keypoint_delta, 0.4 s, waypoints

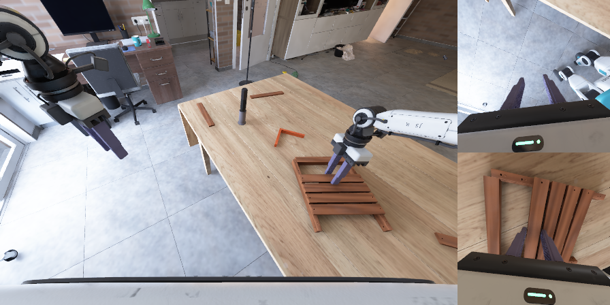R 416 533 320, -1 98 -19, 1 -19 -98, 40. L -317 318 278, 0 100 0, 87 0 -49, 50. Base. Head 0 50. Camera 576, 0 77 64, 100 0 0

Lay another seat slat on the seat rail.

R499498500502500500502500500 L501500499 B500500500
